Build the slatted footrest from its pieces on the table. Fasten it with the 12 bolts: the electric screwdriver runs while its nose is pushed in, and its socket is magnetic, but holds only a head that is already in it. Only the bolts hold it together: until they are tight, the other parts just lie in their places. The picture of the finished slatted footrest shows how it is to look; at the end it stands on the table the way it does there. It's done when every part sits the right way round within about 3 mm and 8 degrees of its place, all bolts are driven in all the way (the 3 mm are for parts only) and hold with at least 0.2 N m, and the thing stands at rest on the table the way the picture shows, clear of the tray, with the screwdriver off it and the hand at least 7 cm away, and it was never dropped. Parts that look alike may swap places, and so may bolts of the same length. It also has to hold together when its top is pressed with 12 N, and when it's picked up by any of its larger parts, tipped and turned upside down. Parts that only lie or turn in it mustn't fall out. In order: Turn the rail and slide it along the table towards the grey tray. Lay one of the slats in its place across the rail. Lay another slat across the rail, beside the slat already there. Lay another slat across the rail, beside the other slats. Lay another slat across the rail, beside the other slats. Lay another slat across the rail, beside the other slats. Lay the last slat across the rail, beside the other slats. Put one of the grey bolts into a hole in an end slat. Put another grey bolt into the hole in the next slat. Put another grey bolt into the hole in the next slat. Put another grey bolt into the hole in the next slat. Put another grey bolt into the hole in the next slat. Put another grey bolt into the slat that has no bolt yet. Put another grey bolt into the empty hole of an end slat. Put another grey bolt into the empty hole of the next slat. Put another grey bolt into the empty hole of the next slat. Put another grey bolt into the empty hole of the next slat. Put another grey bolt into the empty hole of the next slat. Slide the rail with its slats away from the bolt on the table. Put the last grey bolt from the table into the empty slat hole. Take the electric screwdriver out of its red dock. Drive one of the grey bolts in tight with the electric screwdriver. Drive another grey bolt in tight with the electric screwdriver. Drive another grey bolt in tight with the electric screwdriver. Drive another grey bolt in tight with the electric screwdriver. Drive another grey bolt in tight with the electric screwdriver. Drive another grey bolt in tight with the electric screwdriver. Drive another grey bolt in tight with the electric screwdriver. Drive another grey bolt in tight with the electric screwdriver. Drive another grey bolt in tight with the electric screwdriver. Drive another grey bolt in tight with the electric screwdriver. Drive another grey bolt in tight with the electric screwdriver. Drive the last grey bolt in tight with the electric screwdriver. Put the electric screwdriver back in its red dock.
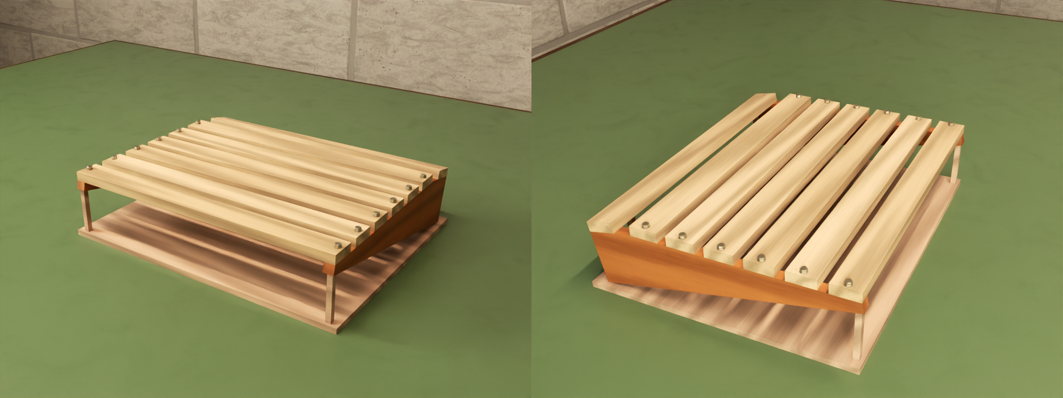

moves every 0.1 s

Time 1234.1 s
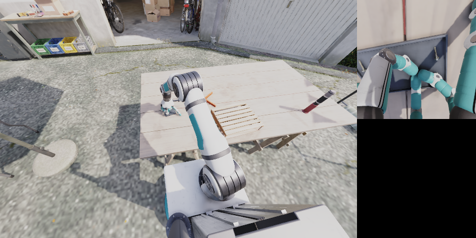C555 R478704411500600500432500426005t500490630i608465634m507507630r493508630l392465634e509577337 E489555

Ri494502505l506502505
Ri494502505m498501501
R501499498l504501503
R501496497i496501503r502501500l502500502
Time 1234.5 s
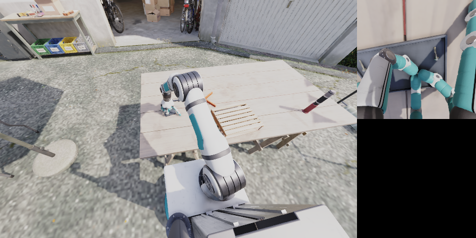C555 R478704410500600500432500426005t500490630i605466636m507508631r493508631l394466635e509577337 E489555

R501492498t500501500i498501502m499500500r502499500
R501488499
R501486499m498499499r502499499
R501486500t500501500i502499499r502499499l498500499
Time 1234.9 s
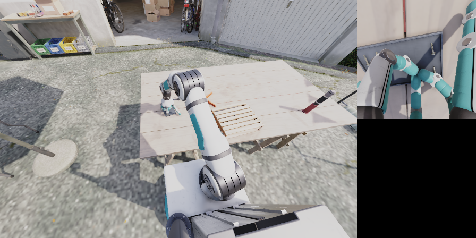C555 R478700410500600500432500426005t500491631i604467637m507508632r493508632l397466638e509574336 E489555

R500489500500501499500
R499494500502503498500m498499499
R497499501504506495500r502499499
R495500502506511492500
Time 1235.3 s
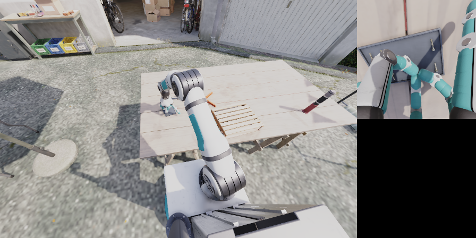C555 R477698411506600503428507431004t500491631i604466637m507508632r493508632l395466636e508573335 E489555

R493500502507515489500l501500500
R491500502509517488500
R490501503510518487500l502500501
R491502502509516488500l504501503
